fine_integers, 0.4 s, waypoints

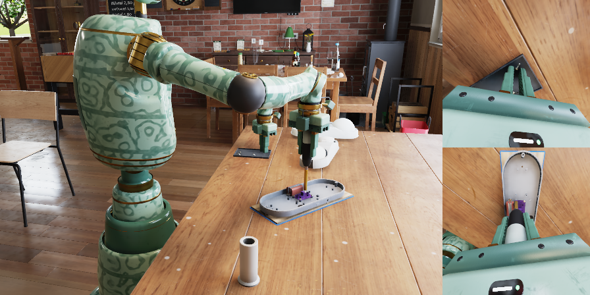R 501 -340 157, 1 0 -100, 49 -87 0, 30. L 545 99 16, 0 0 -100, 24 -97 0, 12. Base. Camera -52 -1305 542, 26 91 -32, 96 -29 -2
50067,-34036,15664,-30392,-7954,-101,2988,54535,9888,1570,-31187,-3778,-35,1215,0,0,0

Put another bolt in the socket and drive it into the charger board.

50150,-34037,15540,-30409,-7967,-70,1,54592,9983,1528,-31272,-3784,-7,615,0,-4,-3
